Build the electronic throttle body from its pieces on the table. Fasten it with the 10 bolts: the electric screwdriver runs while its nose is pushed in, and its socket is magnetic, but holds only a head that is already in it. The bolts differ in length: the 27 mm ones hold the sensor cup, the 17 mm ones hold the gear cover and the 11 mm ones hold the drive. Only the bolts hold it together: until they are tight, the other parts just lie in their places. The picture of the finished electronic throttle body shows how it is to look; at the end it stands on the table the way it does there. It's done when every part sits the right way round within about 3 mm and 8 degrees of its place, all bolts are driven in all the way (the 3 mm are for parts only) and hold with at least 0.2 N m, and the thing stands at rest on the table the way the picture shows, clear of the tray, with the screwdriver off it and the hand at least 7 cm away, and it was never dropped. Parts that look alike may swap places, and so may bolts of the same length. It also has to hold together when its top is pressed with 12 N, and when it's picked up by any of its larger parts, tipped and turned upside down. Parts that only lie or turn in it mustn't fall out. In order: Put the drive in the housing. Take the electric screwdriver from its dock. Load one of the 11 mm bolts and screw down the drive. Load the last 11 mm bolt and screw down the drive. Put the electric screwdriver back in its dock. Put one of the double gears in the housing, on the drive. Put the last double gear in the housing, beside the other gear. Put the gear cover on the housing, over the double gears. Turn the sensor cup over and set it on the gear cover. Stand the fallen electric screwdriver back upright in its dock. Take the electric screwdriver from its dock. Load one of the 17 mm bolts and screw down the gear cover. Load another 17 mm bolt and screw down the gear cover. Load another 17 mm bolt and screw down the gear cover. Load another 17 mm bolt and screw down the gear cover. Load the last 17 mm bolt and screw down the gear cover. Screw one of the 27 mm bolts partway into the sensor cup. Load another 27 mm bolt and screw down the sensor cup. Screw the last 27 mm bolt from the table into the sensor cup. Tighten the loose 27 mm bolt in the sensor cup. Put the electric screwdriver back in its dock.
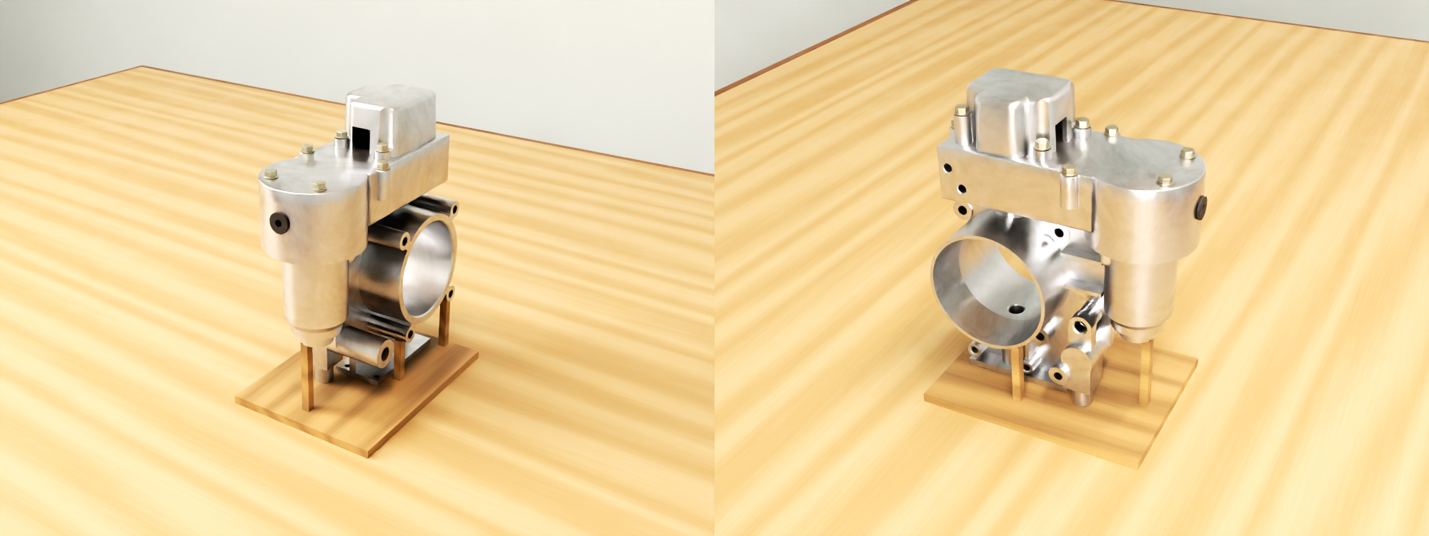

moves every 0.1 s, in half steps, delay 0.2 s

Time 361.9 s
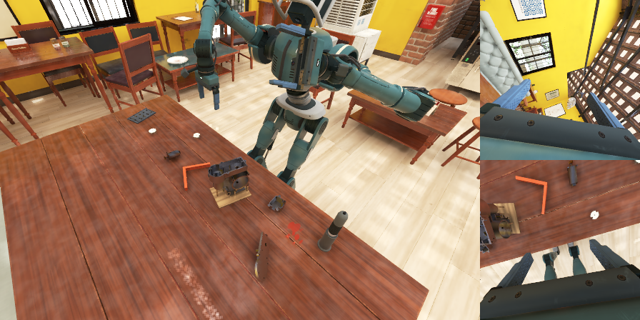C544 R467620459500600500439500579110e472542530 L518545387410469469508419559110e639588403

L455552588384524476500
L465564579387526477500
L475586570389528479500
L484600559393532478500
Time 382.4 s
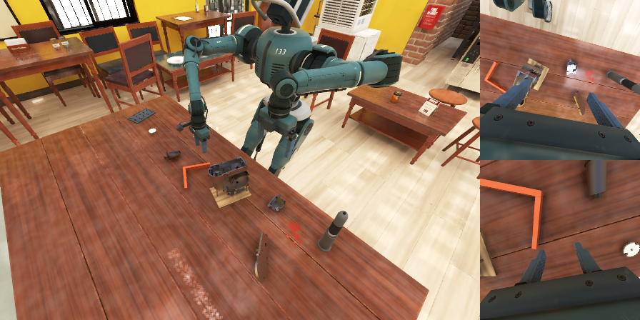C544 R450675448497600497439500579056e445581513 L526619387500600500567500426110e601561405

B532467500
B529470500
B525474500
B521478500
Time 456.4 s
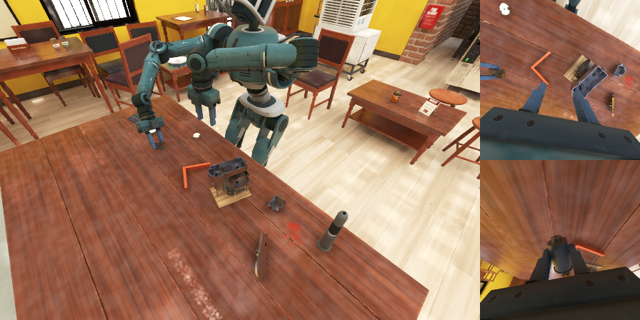C544 R408664439530582451562522575034e399592534 L468614419500600500581500441048e543553408

R592428500469496445500 L441488568501488502500e434478530
R592428502469494445500 L449492561500488500500
R587430505471492446500 L459498552500490500500
R581436507474492447500 L468502539502492501500
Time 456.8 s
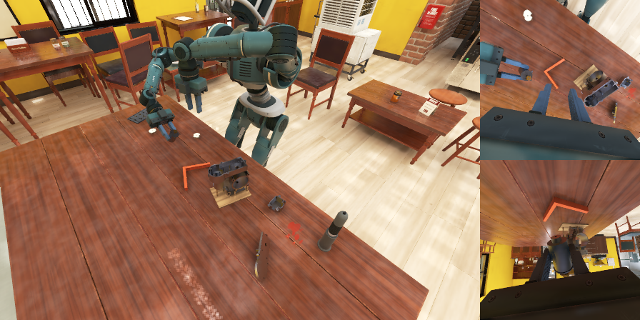C544 R428649438559551437567514573034e397602545 L455611433500600499586500449034e529547414

R573442505476492453500 L478504525
R559450503480494460500 L488506516500498500500
R545460503485494469500 L494506508
R530474503490496480500
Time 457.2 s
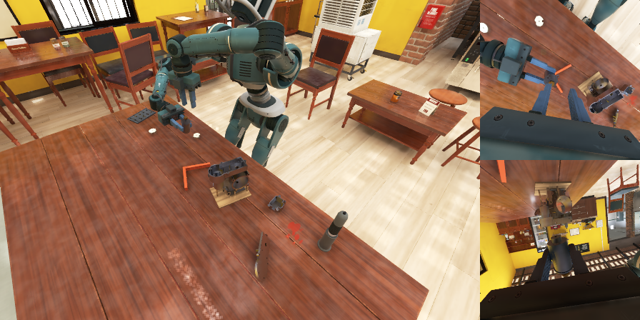C544 R444636440574514434566503575034e400616550 L449612441500600500589500454034e520546418

R518484503493498490500
R507492502496500495500
R502498501
hold
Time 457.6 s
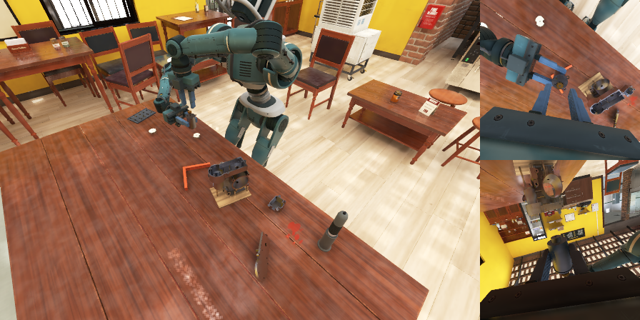C544 R450631440576500436564500576034e403623550 L448613442500600500589500454034e519546419

hold
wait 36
L500504500
L500510500
L500518500
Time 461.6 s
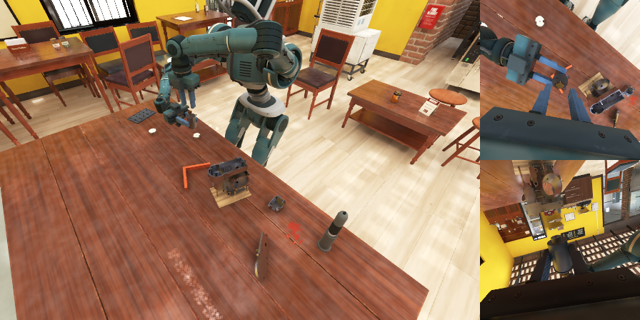C544 R450632440576500436564500576034e403624550 L448613442500600500589500454034e519546419

L501522502500500500496
L502524501e498502501
L502522499
L502516499
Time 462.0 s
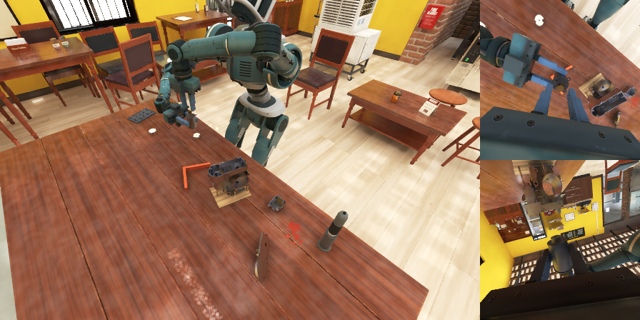C544 R450632440576500436564500576034e403624550 L448617442500600500589500454030e518548418

L500510500500498500470
hold
hold
L500500500
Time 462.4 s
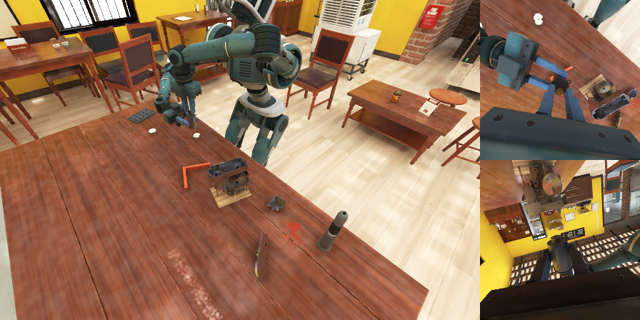C544 R450631440576500436564500576034e403624550 L449620441500600500589500455017e518548418

hold
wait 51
R500498500500500500514
hold
R500502500500500500512 L500498500
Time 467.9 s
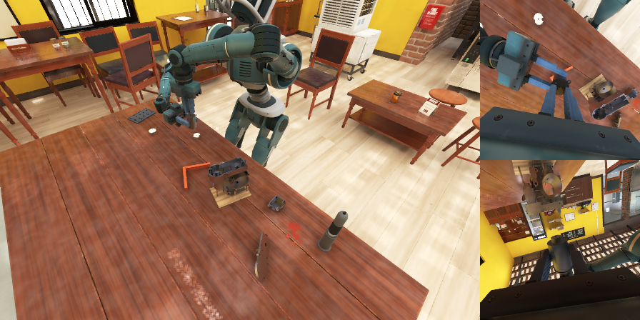C544 R450631440576500436564500576036e403624550 L448620441500600500589500455016e518548418

hold
hold
R499502502
R496502507
R488500514
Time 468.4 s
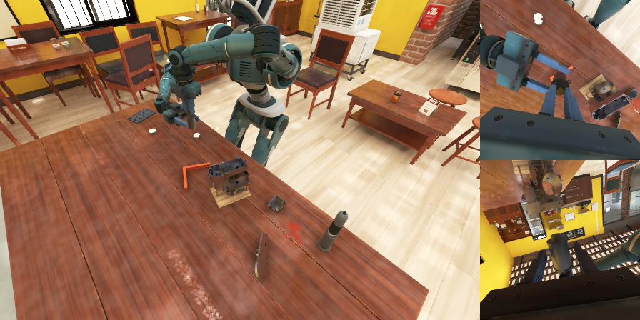C544 R450631440577500436564500577052e403624550 L449620441500600500589499455016e517548418

R479498519
R467500529501500502500 L500496500
R457500538503500503500 L501494498
R445498548507500510500 L507488488500494500500
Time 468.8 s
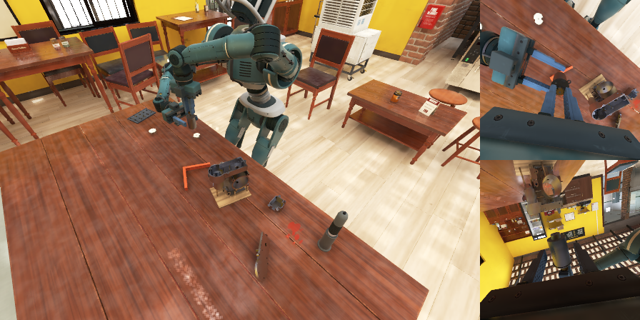C544 R447631443576500436564500576052e403623553 L449620441500600500589500455016e518548418

R437498556513498517500 L514480477501488502500
R433500564523498527500 L523472464501480502500
R431500569529500535500 L530464453500474500500
R424498573533500540500 L538462439499468498500
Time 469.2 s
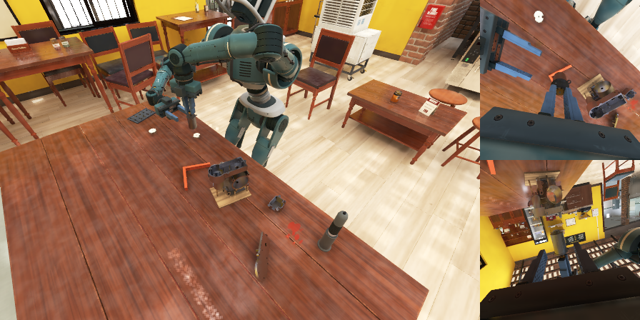C544 R436631453576509436564500577052e399617562 L450618439500600500591500459016e520548417

R421498578536500544500 L545466426500464500500e559490487
R420496580539500547500 L548472415500460500500
R420494582542500548500 L550480408500460500500
R418494583541498546500 L548496410500460500500
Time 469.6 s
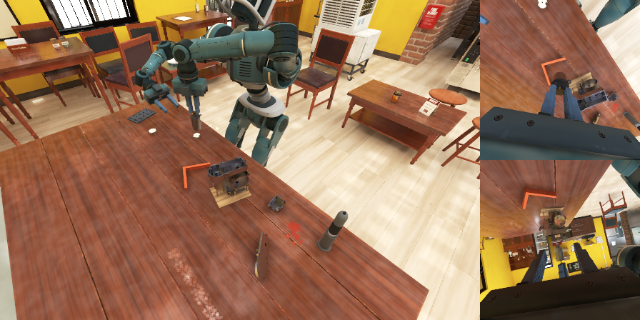C544 R420631468568544442564500576052e395599574 L458611426500600500598500480016e531546414

R414490582539498547500 L546508417498460501500
R412488583539500547500 L546520422498460499500e542532479
R413488586540500549500 L543532427500462500500
R414490584539498547500 L535546435500466500500e529546479
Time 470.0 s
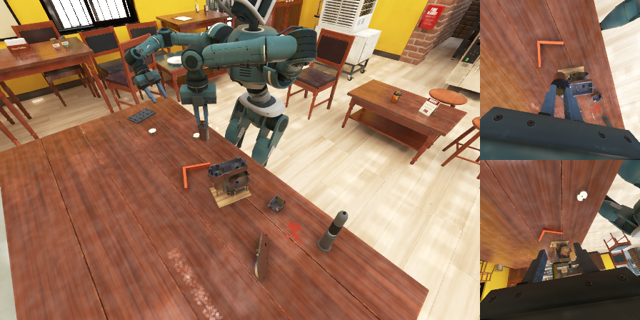C544 R402630486547579460564500577052e396587581 L468610407500600500599500510016e543549410

R419490578538498543500 L530552445500470500500
R430490567532500536500e503474503 L522548460500476500500
R445490554526500530500 L516538470500482500500
R463494536519498521500 L509526483500488500500
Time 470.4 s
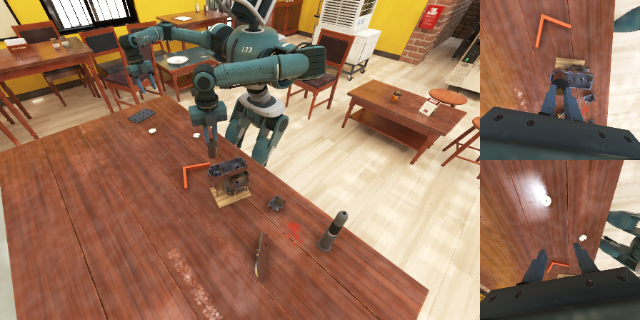C544 R384627504517597485564501577052e397580584 L476620393500600500593500536016e549558406

R477496521512498513500 L503516491500494500500
R488498510506500507500
hold
hold
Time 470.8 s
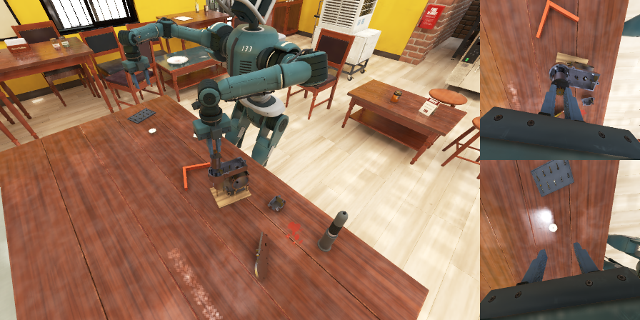C544 R375626512501600499564500577052e397577584 L478627388500600500589500545016e551561405

hold
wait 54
L500498500
L501506502e504512499
L503514503499498502500
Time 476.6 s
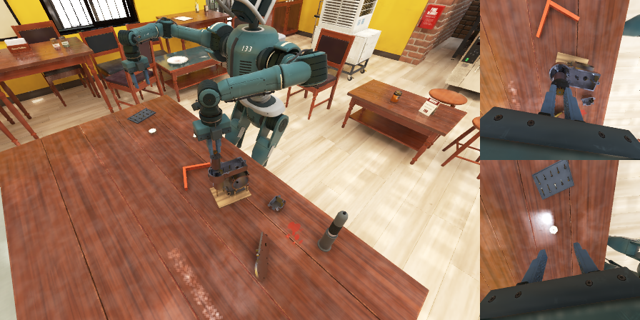C544 R375625513500600500564500577052e397577584 L478627388500600500590500545016e551561405

L504528505497498505500e517528493
L504538505496498507500
L506544505496498507500
L503538503497498509500
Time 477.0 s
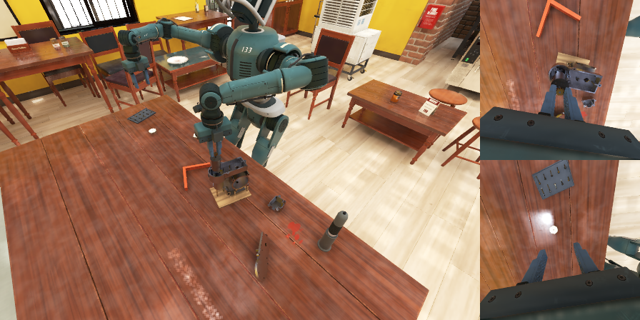C544 R375625513500600500564500577052e397578584 L478630389498600499589503545016e552564404

L503526503496498507500
R501500502 L502514501497500505500
L500504500
L500500500
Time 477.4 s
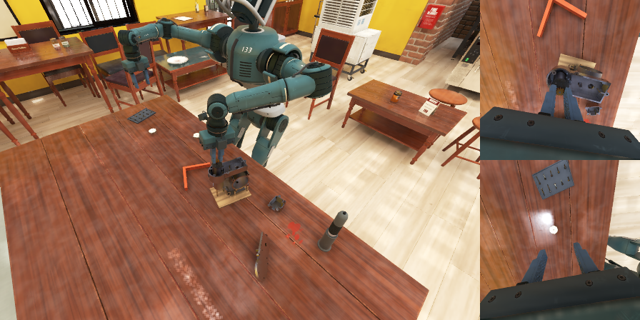C544 R375625513500600500564500577052e397578584 L479639389492600496588509547016e556569403

hold
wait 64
L500498500
L502500499
L502502499
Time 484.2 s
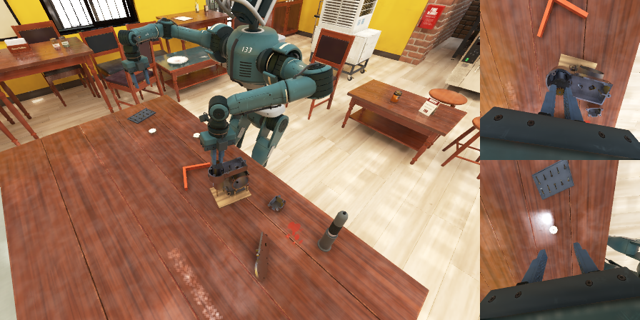C544 R375625513500600500564500577052e397578584 L479640389491599495588510546016e557569403

L502502501
L502502501
L503500503
L505500503
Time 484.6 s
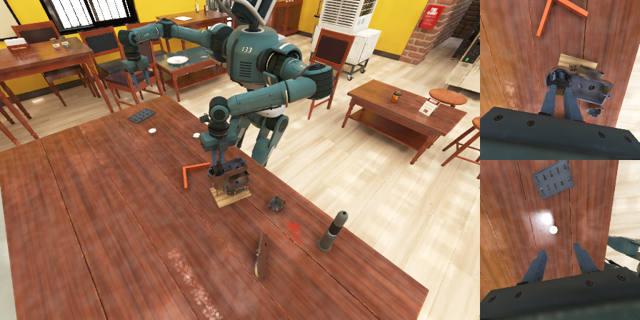C544 R375625513500600500564500577052e397578584 L480641389491599495588510546016e557569403

L505498503
L502500501501500498500
L501502502502500493500
L498502501504500493500
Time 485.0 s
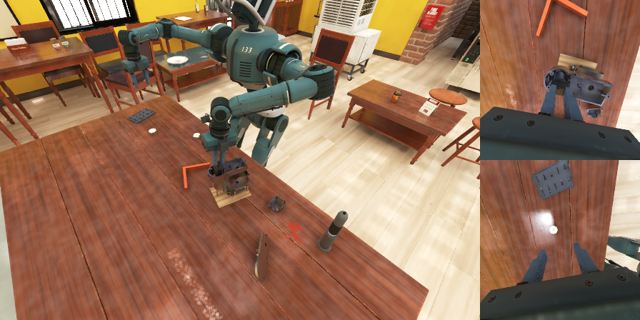C544 R375625513500600500564500577052e397578584 L480641390490599495588511546016e558570403

L498502499504500493500
L495502497504500493500
L495502497502500493500
L495502497502500493500
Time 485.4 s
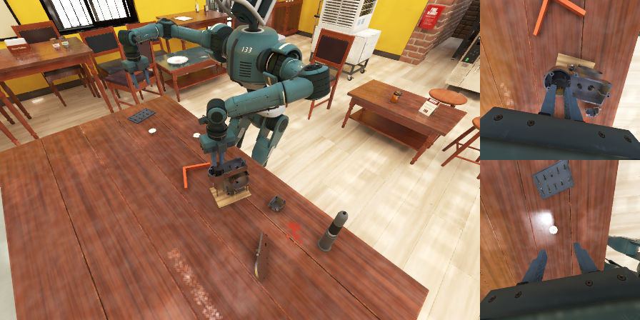C544 R375625513500600500564500577052e397578584 L480642389496600498588505546016e555570402

L495502497503500495500
L498506499
L498508501
L500508500
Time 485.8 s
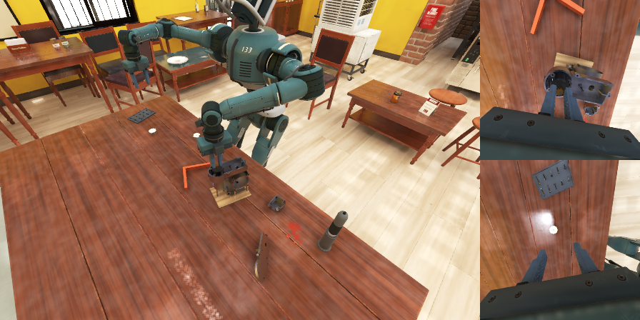C544 R375625513500600500564500577052e397578584 L479644389500600500589500546016e550570402

L500508500
L500508500499500498500
L500508500
L501508502
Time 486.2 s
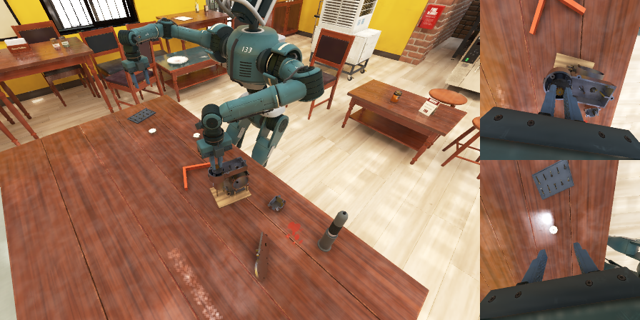C544 R375625513500600500564500577052e397578584 L479646389500600500589500546016e550571402

L501508502
L500508500
L500508500
L500508500
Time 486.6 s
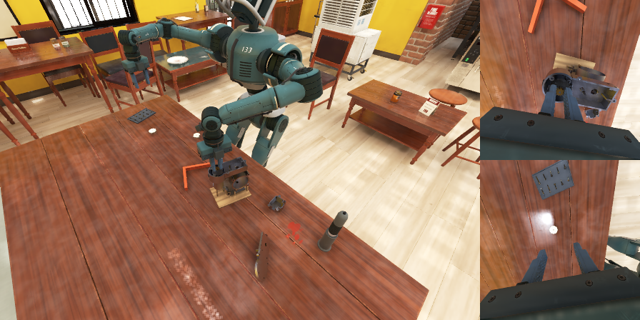C544 R375625513500600500564500577052e397578584 L479648389501600500589500546016e549571402

L500508500
L500508500
L500510500
L500510500
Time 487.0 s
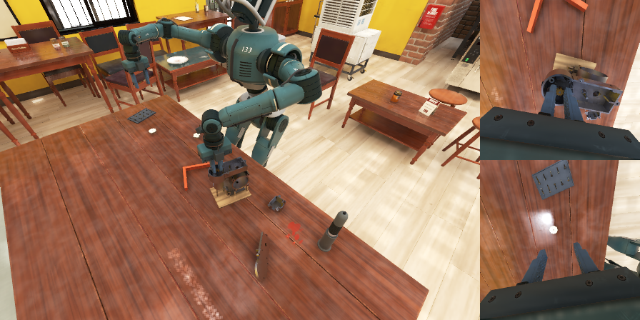C544 R375625513500600500564500577052e397578584 L479651389501600500589500546016e548572401

L500508500
L500506500
L500504500
L500502500
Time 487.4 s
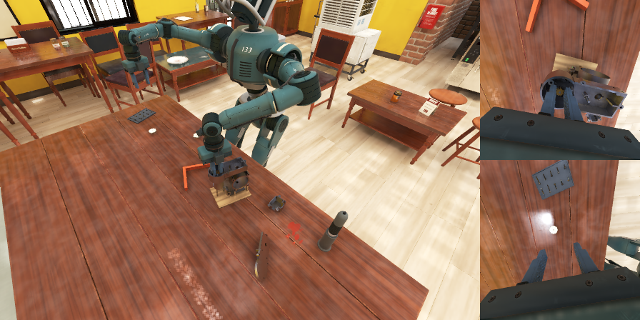C544 R375625513500600500564500577052e397578584 L479653389501600500589500546016e548574401

hold
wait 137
L500498500500500500508
hold
L501500502500500500514
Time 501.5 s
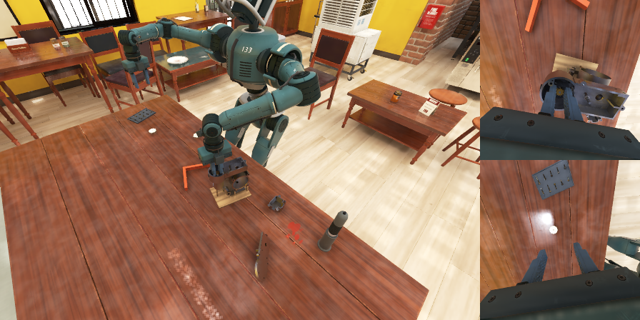C544 R375625513500600500564500577052e397578584 L479654389501600500589500546016e548574401

L501500502500500500505
L500500500
L502498499
L500494500
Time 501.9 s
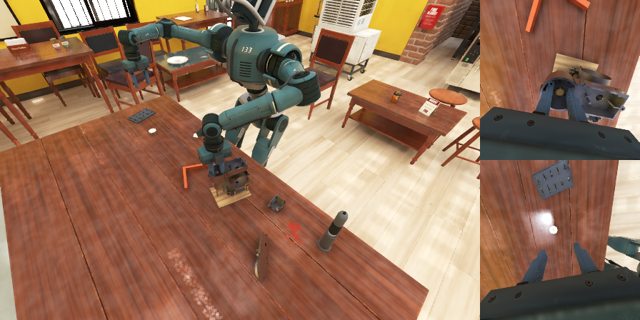C544 R375625513500600500564500577052e397578584 L478654389501600500589500546022e548574401

L500484500
L500472500e505482503
L503460497
L509454495
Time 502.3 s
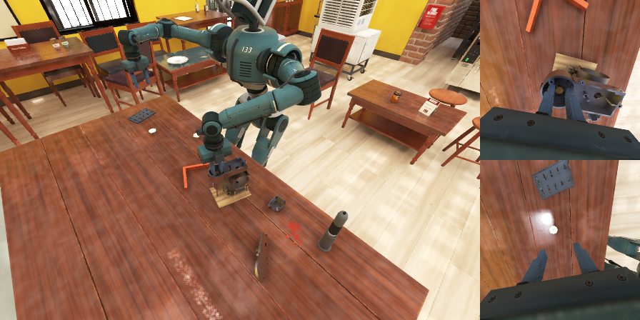C544 R375625513500600500564500577052e397578584 L479651389501600500589499546021e548573401

L524454489
L539456478
L557466468
L574476461500500500506e569518507
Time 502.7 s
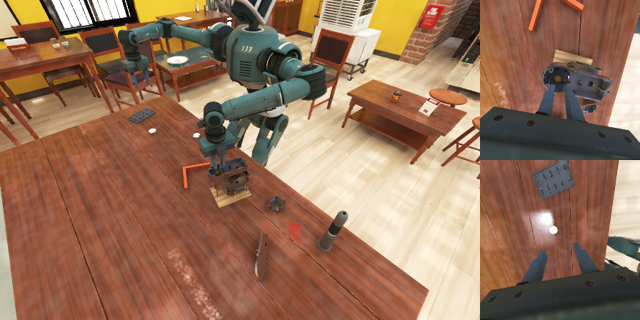C544 R375626513500600500564500577052e397577584 L482642387501600500589500546021e552570402

L587484455
L592488452500500500515
L593490449
L595492449500500500517
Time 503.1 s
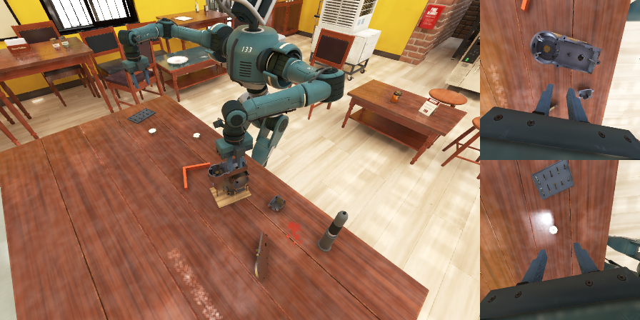C544 R375625513500600500564500577052e397578584 L498637378500600500589500546031e566572404

L595492449
L594494451499500498507
L593494447
L592494445
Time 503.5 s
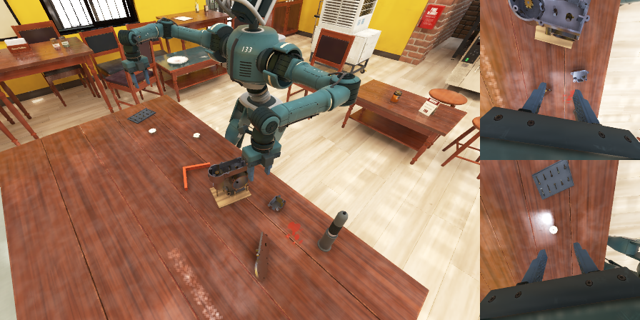C544 R375625513500600500564500577052e397578584 L519635367500600500589500546056e580578408

L597494446500500500500
L599494447
L598492450
L593492449
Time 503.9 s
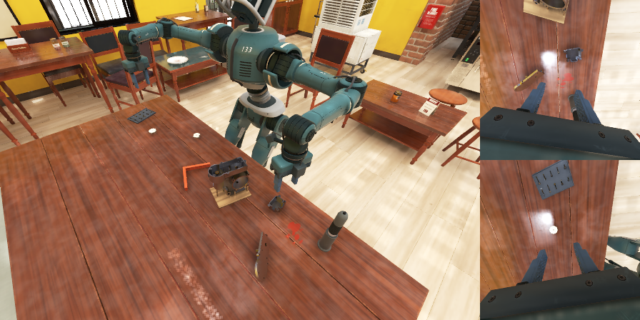C544 R375625513500600500564500577052e397578584 L539634356500600500589500546056e588582411

L593492447
L590492446e490488495
L585494450
L579498456
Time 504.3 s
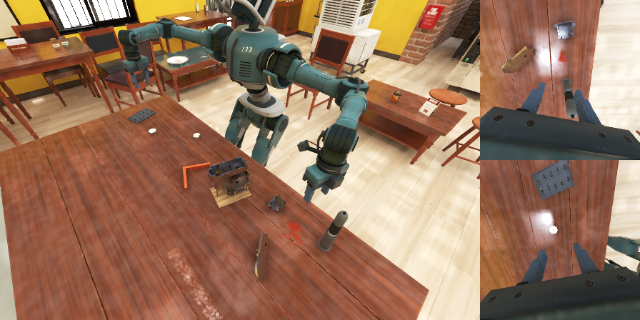C544 R375625513500600500564500577052e397578584 L560632345500600500589500546056e591584413

L563502465
L546504472
L526506482
L512506492
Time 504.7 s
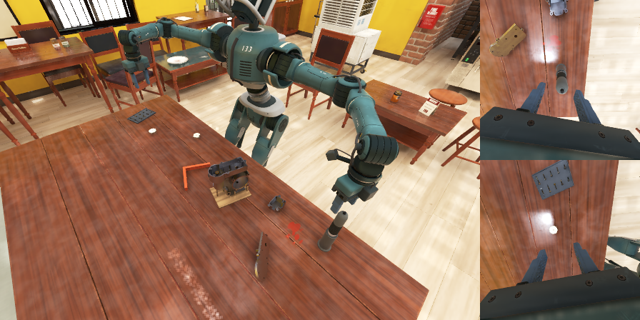C544 R375625513500600500564500577052e397577584 L575632336500600500589500546056e587581410

L503504497
hold
L500500500500502500500
L500500500
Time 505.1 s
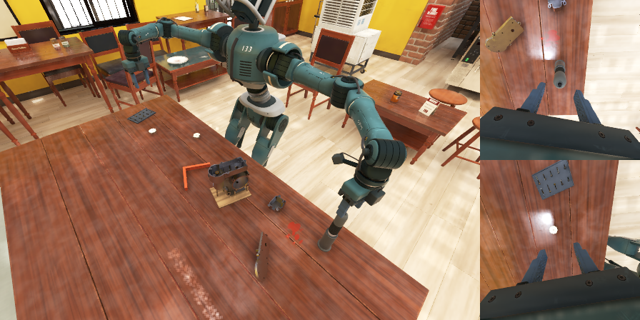C544 R375625513500600500564500577052e397577584 L578633335500600500589500546056e584581409

L500500500500500500500
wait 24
L500502500
L501508502
L499518502
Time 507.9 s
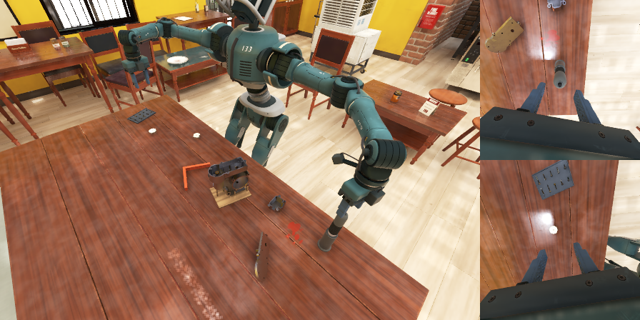C544 R375625513500600500564500577052e397577584 L578633335500600500589500546056e584581409

L499532502
L498544501
L498552501
L498556501500500500503
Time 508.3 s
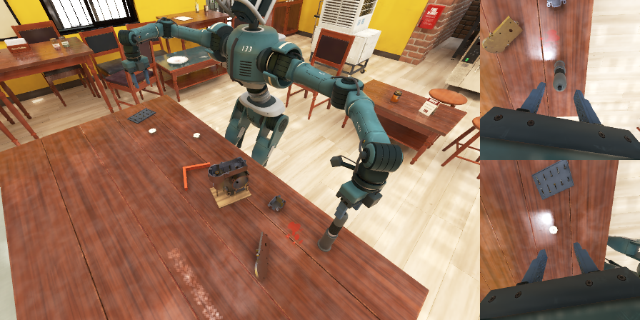C544 R375625513500600500564500577052e397577584 L578637335500600500589500546056e585582409

L498556501
L498552501500500500488
L500540500
L502528499500500500489
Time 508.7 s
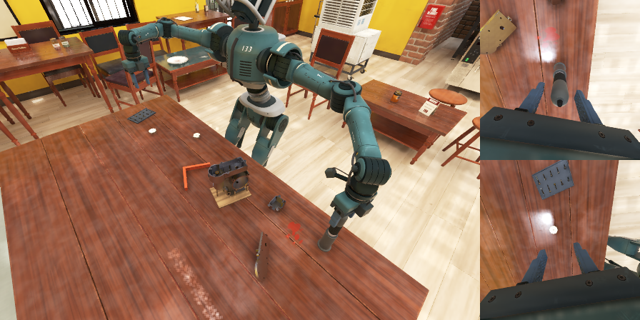C544 R375625513500600500564500577052e397577584 L577649335500600500589500546059e585585409

L502516499
L500508500
hold
hold
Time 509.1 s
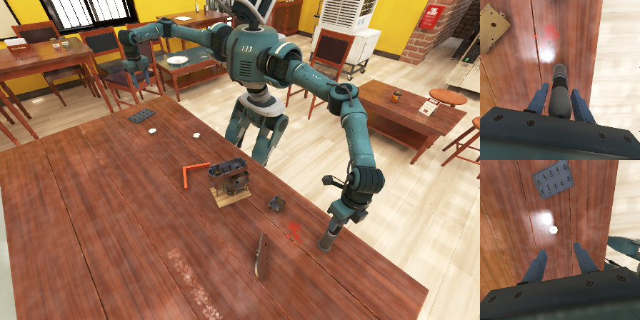C544 R375625513500600500564500577052e397577584 L578655335500600500589500546044e583586408

L500500500500500500460
L500500500500500500460
L500500500500500500465
hold
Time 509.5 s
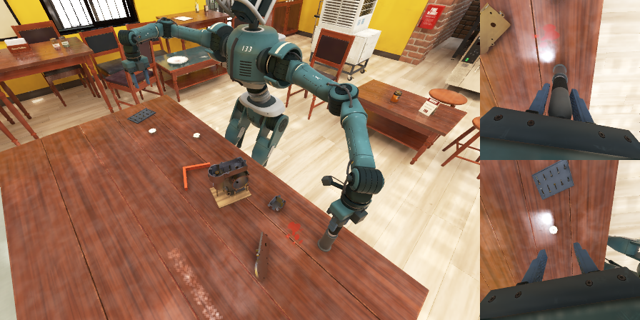C544 R375625513500600500564500577052e397577584 L577656335500600500589500546035e583587408

hold
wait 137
R499504502500494500500 L500494500
R496508507500486500500 L500486500
R492516515500472500500 L500468500
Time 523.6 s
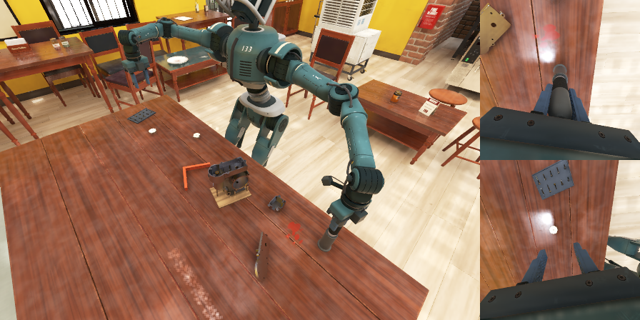C544 R375625513500600500564500577052e397577584 L577656335500600500589500546030e583587408

R489526520501458498500 L500452500
R485536527503444497500 L498436501
R483540532502432499493 L498426501
R482544537501424498500 L496418501
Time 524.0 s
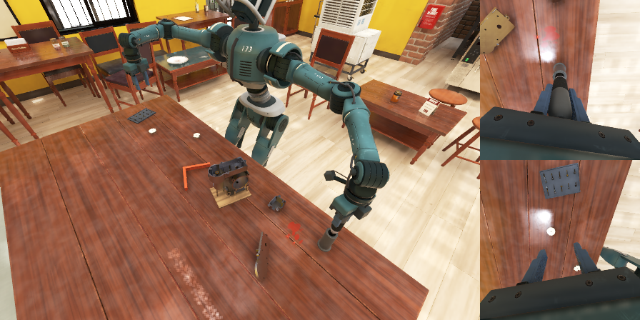C544 R373630516501600501543499590052e398579586 L578648335500600500589500546030e584585409

R482544537503422497479 L493414506
R478546538503422497500 L484422515
R478546538501420496480e507508517 L474434526
R478548540501420496500 L463448542
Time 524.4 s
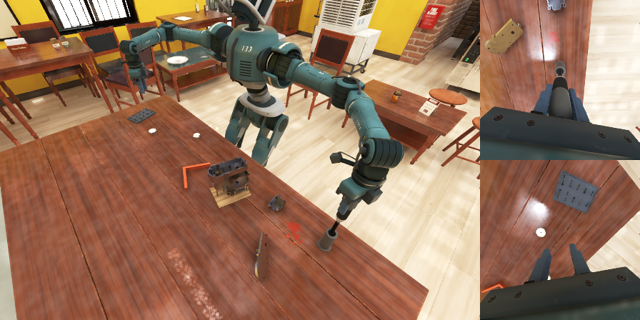C544 R369639524501600503489497599032e399583590 L576631336500600500589500546030e586582410

R480548539501420496490 L450458555500498500500
R480550539503418495500 L437468563
R480548539502418493500 L429476569
R480548539502418493500 L424480575
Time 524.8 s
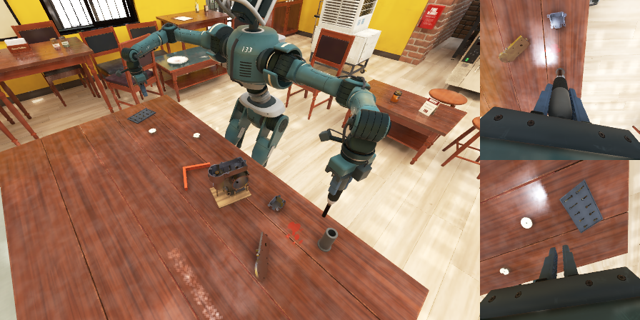C544 R365650532503600506435497576012e400585593 L568620346501600499588500547030e592583413

R480546537500420494500 L424478575501498502500
R478546538500420492500 L426480574
R478548538500420492500e501506502 L426482574
R478548540500420492500 L424482575502498501500
